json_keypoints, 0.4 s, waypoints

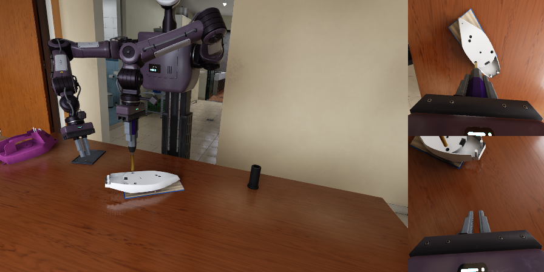R 483 -169 83, 16 40 -90, 93 -36 1, 12. L 489 52 198, 0 0 -100, 100 -1 0, 29. Base. Camera 1191 495 493, -92 -22 -32, -26 96 8
{"right": {"points": [463.4, -216.7, 191.7, 467.8, -163.0, 83.3, 497.5, -174.3, 83.6]}, "left": {"points": [488.8, 51.7, 318.1, 513.7, 51.6, 198.2, 464.7, 52.3, 198.1]}, "base": [0.0, 0.0, 0.000]}

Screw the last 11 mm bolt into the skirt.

{"right": {"points": [424.7, -269.9, 165.3, 408.7, -264.2, 45.3, 442.0, -274.3, 45.4]}, "left": {"points": [488.4, 51.7, 319.2, 498.9, 51.7, 199.3, 478.7, 52.0, 199.2]}}
